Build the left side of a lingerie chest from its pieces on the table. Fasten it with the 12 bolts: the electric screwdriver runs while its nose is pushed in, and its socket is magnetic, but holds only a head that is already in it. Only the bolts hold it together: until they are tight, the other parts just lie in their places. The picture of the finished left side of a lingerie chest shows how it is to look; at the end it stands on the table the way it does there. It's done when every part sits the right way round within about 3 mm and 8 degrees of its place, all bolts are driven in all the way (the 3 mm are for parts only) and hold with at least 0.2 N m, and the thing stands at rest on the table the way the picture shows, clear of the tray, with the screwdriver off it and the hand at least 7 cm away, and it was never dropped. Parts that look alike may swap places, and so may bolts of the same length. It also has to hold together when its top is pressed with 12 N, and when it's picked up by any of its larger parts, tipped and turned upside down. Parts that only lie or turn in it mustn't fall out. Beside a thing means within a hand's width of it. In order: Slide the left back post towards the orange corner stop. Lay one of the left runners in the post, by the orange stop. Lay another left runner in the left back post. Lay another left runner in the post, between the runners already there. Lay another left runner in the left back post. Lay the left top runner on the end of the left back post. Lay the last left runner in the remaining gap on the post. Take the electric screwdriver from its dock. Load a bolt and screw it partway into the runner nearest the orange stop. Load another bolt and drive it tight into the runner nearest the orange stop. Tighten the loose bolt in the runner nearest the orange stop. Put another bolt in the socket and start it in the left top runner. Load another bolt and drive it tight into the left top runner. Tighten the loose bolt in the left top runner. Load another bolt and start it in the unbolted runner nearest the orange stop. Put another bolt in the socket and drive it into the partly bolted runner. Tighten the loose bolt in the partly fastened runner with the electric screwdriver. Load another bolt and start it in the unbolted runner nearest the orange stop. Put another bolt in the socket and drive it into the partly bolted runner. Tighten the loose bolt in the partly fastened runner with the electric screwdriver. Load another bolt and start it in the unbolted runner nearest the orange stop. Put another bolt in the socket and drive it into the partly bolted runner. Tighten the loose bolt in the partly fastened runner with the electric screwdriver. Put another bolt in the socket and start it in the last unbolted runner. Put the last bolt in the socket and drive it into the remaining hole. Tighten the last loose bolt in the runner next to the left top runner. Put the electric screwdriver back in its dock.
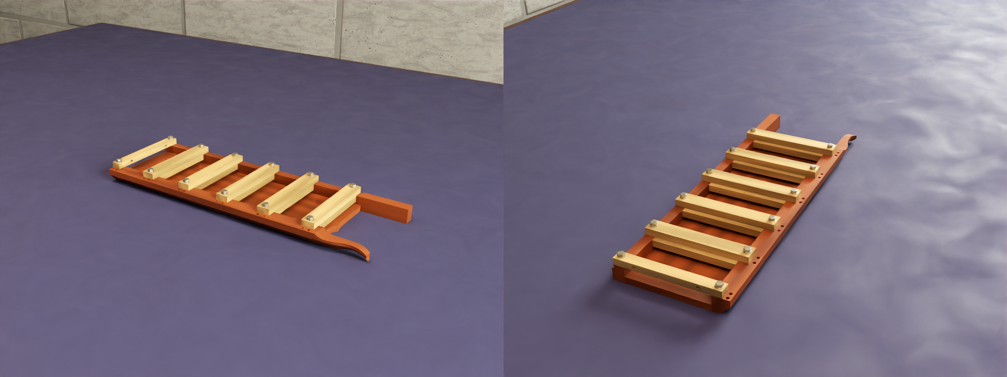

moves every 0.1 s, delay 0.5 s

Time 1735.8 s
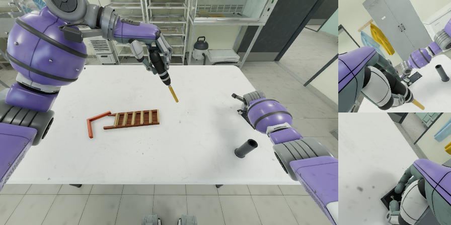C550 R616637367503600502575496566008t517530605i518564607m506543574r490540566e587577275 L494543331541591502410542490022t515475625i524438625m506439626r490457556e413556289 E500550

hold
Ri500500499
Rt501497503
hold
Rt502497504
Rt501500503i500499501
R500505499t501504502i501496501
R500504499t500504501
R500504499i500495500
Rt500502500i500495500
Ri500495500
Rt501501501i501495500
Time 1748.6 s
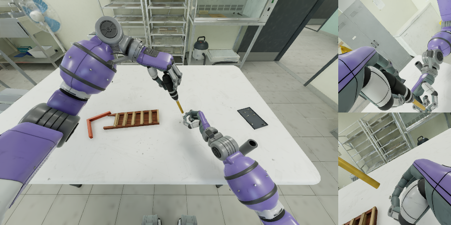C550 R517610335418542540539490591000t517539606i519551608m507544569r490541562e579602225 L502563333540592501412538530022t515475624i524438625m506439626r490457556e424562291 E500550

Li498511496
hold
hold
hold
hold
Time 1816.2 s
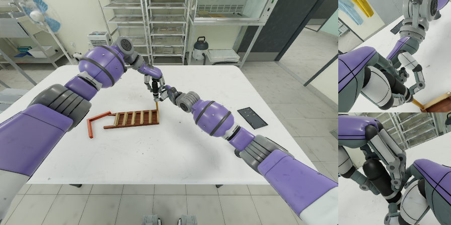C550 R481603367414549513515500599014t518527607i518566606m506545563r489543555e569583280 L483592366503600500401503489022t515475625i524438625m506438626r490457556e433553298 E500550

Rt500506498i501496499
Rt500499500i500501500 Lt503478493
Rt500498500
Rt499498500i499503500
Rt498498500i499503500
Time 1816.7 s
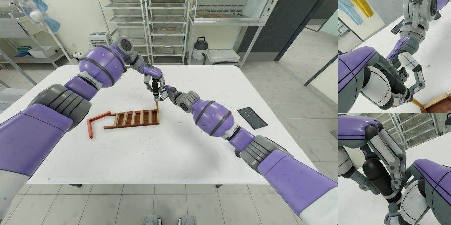C550 R481603367414549513515500599014t518527607i518566606m506545563r489543555e569583280 L483592366503600500401503489022t515475625i524438625m506438626r490457556e433553298 E500550

Rt498494500i499506500m500500502r500499502
Rt498493501i499505501m500499505r500499505 Lt502478494
Rt498494500m500498507r501497506
Rt499499499m500499508r501498506
Rt500499499i500504500m500500506r501499505
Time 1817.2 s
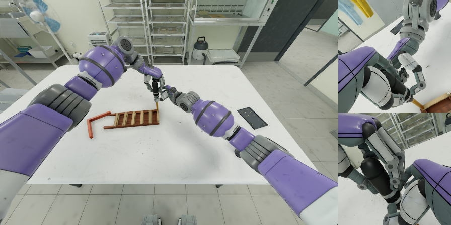C550 R481604367414549513515500599018t518524607i518568606m506545563r489543555e569583280 L483592366503600500401503489022t516475624i524438625m506438626r490457556e433553298 E500550

R503500499i499504500r500500504
R508500499m500500502
R515500498 Lt501478494
R521500497r500500501 L498501500500500499500
R526501496 L487501499501500492500
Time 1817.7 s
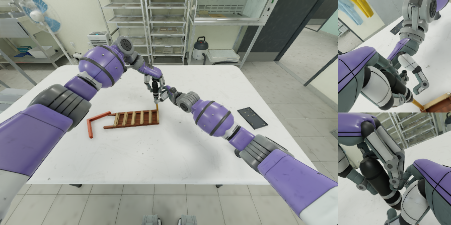C550 R481604367414549513515500599026t516517607i517574607m506543571r490540562e569583280 L483592366503600500401503489022t516475624i524437625m506439625r490457556e433553298 E500550

R527501496e525492495 L475502498501500484500
R518501497 L468504498502500480500t500478494
R507499499 L469506498502500479500
L470508498502500479500
L471510497501500481500
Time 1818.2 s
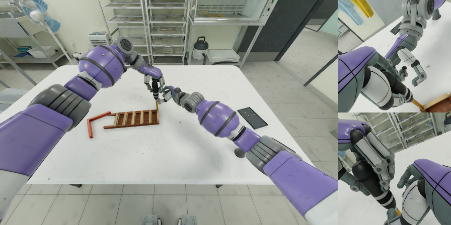C550 R488604366414549513515500599029t516516607i516577607m506543574r490540566e576582277 L482592366504600500401504489022t516475624i524437625m506439625r490457556e432555297 E500550

L481506498501500488500
L493501500
L500495501500501499500
L501492500
R500500500 L500489499500500500500
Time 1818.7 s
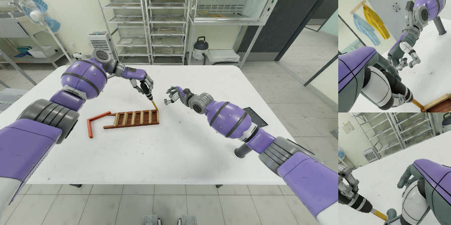C550 R494604365414549513515500599029t516516607i516577607m506543574r490540566e580580277 L470593365535594503407535490022t516475625i524438625m506439625r490457556e424561292 E500550

L500489498
L506491493500500504500
L514493486499500509500e487506490
L523494479498500513500
L527494476498500514500
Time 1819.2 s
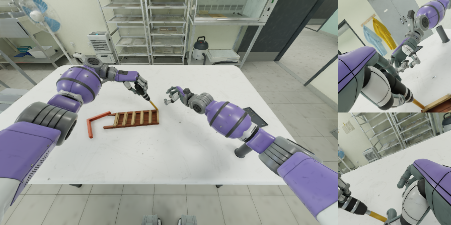C550 R495606364414549513515500599029t516516607i516577607m506543574r490540566e581582275 L467595363545589503411545491022t515475625i524438625m506439625r490457556e423564290 E500550

L527494477498500514500
L523493480499500513500
L518494483499500511500
L513496487499500508500
L508497493
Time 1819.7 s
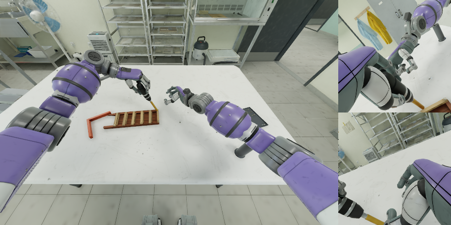C550 R495606364414549513515500599029t516516607i516577607m506543574r490540566e581582275 L472592357532595501406532490022t515475625i524438625m506439626r490457556e418566286 E500550

hold
hold
hold
hold
hold
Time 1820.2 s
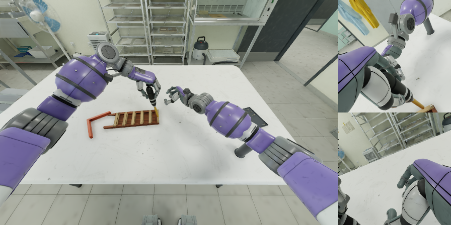C550 R494604365414549513515500599029t516516607i516577607m506543574r490540566e580580277 L481588349513599500401512489022t515475625i524438625m506439626r490457556e417563288 E500550

hold
L500499500500500501500
hold
hold
hold
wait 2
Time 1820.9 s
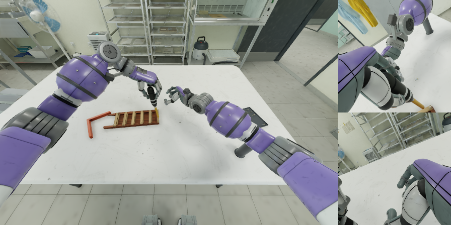C550 R494604365414549513515500599029t516516607i516577607m506543574r490540566e580580277 L481587349513599500401513489022t515475625i524438625m506439626r490457556e417563288 E500550

hold
hold
hold
hold
hold
hold
hold
hold
hold
hold
hold
hold
hold
hold
hold
hold
hold
hold
hold
hold
hold
hold
hold
hold
Lt501477493
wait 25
R502500497 L499499496501501499500
R507499488500501500500 L497499488504502498500
R513498478500503500500 L495498480508503497500e477508481
R519497468500504500500 L493497473512504496500
R522497463500505500500 L492497471513504495500
R523498462500505501500 L492498474512504495500
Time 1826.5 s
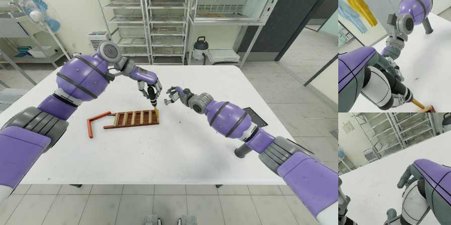C550 R494604365414549513515500599029t516516607i516577607m506543574r490540566e581580276 L481587349512599500401512489022t515475625i524438625m506439626r490457556e417563287 E500550

R522499465500505501500 L493501479511504495500i498509497
R520499471501504500500 L494506485510504496500
R517499476500503500500 L496510490507503497500
R513499480500502500500 L497512495504502498500
R509500486e509497486 L499510498
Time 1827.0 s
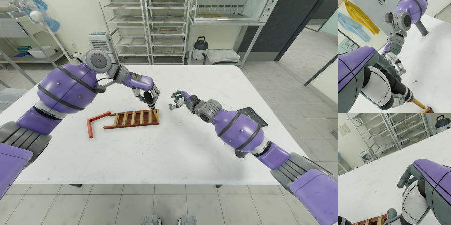C550 R504605350415549519522500598029t516516607i516577607m506543574r490540566e590589258 L479589337519597516402519498022t515475624i524438625m506439626r490457556e404570274 E500550

R504501493 L499506499
R501500498
hold
hold
hold
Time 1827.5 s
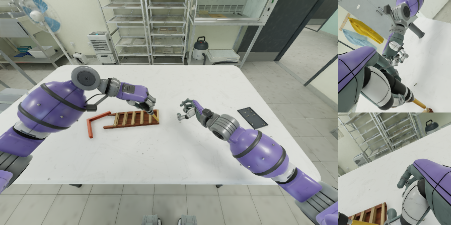C550 R512602338416549524527500596029t516516607i516577607m506543574r490540566e596588247 L476590332525593528403525505022t515475624i523438625m506439626r490457556e399571266 E500550

hold
hold
hold
hold
hold
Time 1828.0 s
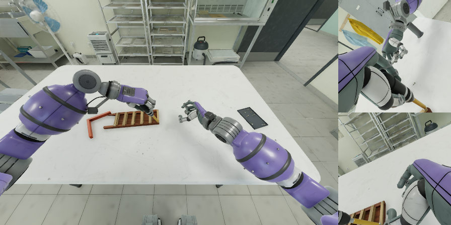C550 R512602337416549524527500596029t516516607i516577607m506543574r490540566e597587246 L476591332525593528403525505022t515475624i523438625m506439626r490457556e399571266 E500550

hold
hold
hold
hold
Lt501478493
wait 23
L501500501
L501500504
L501501506t500478494
L501500504
Li499509497
hold
hold
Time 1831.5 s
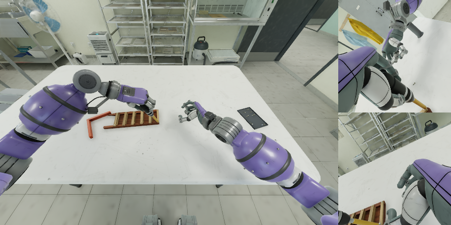C550 R512602337416549524527500596029t516516607i516577607m506543574r490540566e597587246 L476592333525593528403525505022t515475624i523438625m506439626r490457556e400571267 E500550

Lt501478493
hold
hold
Lt502478494
hold
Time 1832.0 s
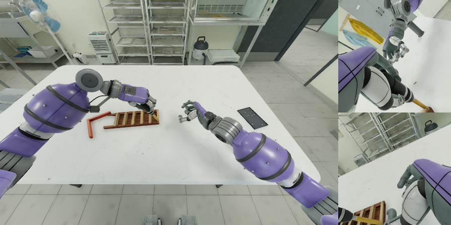C550 R512602337416549524527500596029t516516607i516577607m506543574r490540566e597587246 L477592334525593528403525505022t514475624i524438625m506438626r490457556e401572267 E500550

hold
hold
hold
hold
hold
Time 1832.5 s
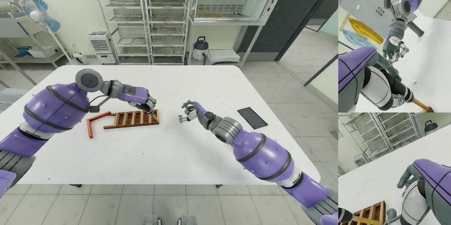C550 R512602337416549524527500596029t516516607i516577607m506543574r490540566e597587246 L477592334525593528403525505022t515475624i524438625m506438626r490457556e401572267 E500550

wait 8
Lm499513494
hold
Lt502478493
Lm500512494
hold
hold
hold
Lt501478494
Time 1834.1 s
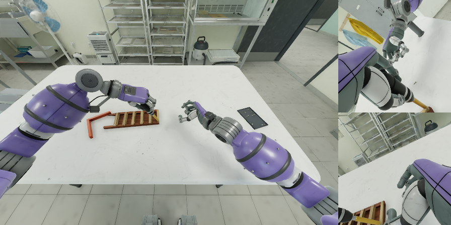C550 R512602337416549524527500596029t516516607i516577607m506543574r490540566e597587246 L477592334525593528403525505022t515475624i524438625m505439626r490457556e401572267 E500550

hold
hold
hold
hold
hold
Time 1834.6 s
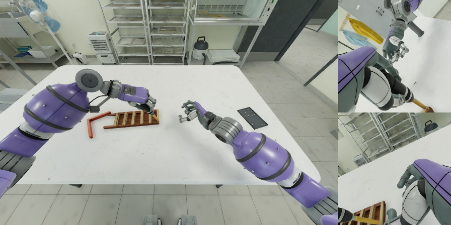C550 R512602337416549524527500596029t516516607i516577607m506543574r490540566e597587246 L477592334525593528403525505022t516475624i524438625m505439625r490457556e401572267 E500550

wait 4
L499499499
L499499498
L499500498
hold
L499501500
L499502500
L500502501
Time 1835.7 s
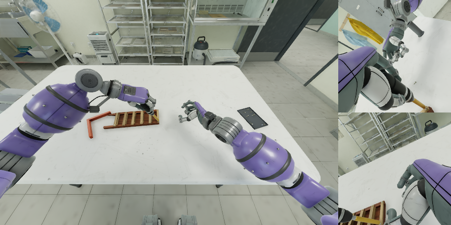C550 R512602337416549524527500596029t516516607i516577607m506543574r490540566e597587246 L476592334525593528403525505022t515475624i524438625m505439625r490457556e400571267 E500550

L501501502
L501500502
L501500501t500477494
hold
L500499500501500500500
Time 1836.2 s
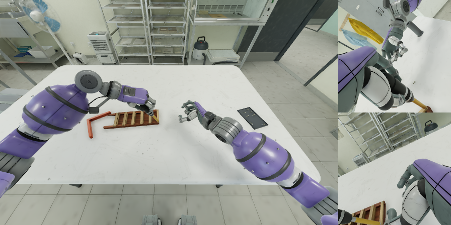C550 R512602337416549524527500596029t516516607i516577607m506543574r490540566e597587246 L476593334525593528403525505022t515475624i524438625m505439625r490457556e400572266 E500550

hold
Lt501478493
hold
hold
hold
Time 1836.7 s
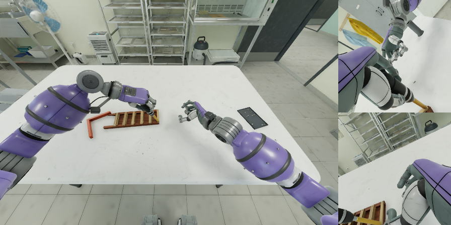C550 R512602337416549524527500596029t516516607i516577607m506543574r490540566e597587246 L476593334525593528403524506022t515475625i524438625m505439625r490457556e401572267 E500550

hold
hold
hold
hold
hold
